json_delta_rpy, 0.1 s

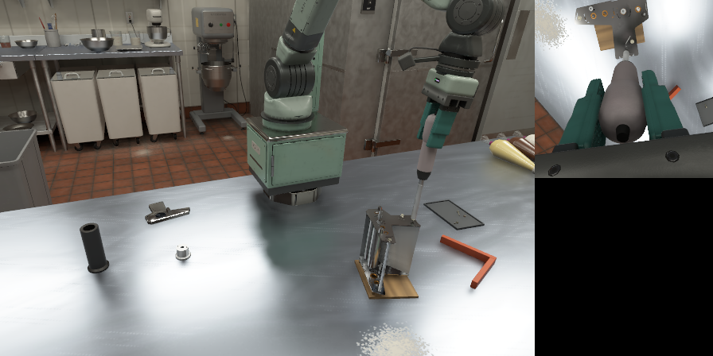R 467 68 345, -5 -11 -99, -94 33 1, 35. Camera 975 -466 579, -84 32 -44, 35 94 1

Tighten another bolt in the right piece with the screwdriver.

{"arm": {"position": {"x": 0.6, "y": 0.6, "z": 0.0}, "grip": 0.00}}
